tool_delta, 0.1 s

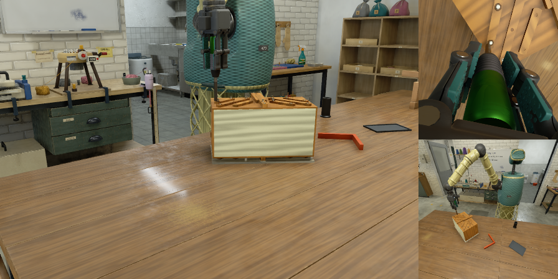R 17 92 1105, 2 100 3, 68 1 -73, 29. Base. Camera 387, 0 29 96, 100 1 0

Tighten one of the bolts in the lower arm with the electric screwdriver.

R501500499500500500472 B500500500
